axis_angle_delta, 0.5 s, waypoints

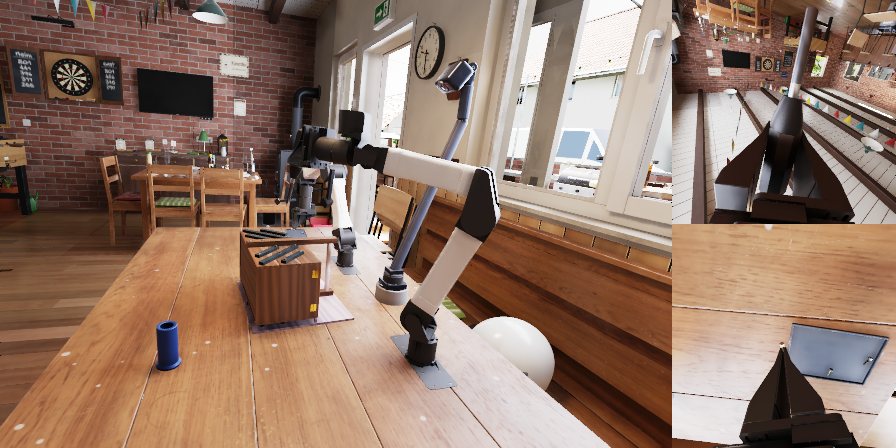R 207 -645 59, 6 7 -100, 27 -96 -5, 1. L 318 -9 411, 53 -85 4, 84 53 6, 34. Camera 474 923 483, -28 -93 -24, -96 27 7

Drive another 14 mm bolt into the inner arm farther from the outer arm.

right position: 7.3 7.6 2.2; rotation: 0.40 -0.36 0.84 14.3; gripper: 0.0
left position: -5.7 4.9 2.3; rotation: -0.09 -0.80 -0.59 13.6; gripper: 2.3
